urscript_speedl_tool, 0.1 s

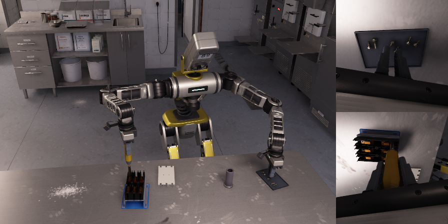R -187 872 1189, -1 100 -1, -30 1 95, 29. L 525 1063 1252, 0 100 0, -9 0 100, 11. Base. Camera 1864, 0 49 87, 100 0 0

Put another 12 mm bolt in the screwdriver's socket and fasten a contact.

speedl(in_tool([0.000, 0.000, 0.000, 0.00, 0.00, 0.00]), a=5) # right
rq_move(255) # right
speedl(in_tool([0.000, 0.000, 0.000, 0.00, 0.00, 0.00]), a=5) # left
rq_move(229) # left
set_base([0.000, 0.000, 0.00])
